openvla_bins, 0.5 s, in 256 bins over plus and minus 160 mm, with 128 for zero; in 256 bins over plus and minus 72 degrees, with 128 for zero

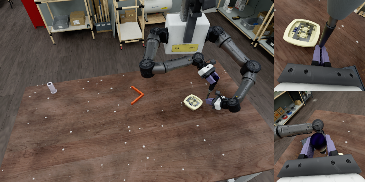R 494 -71 1118, 60 79 -14, -76 50 -42, 37. L 511 71 1260, -63 -12 76, 68 -56 47, 3. Base. Camera 1824, -2 -66 -75

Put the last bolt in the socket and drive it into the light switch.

128 128 128 128 128 128 74 130 127 130 127 107 104 0 128 128 128
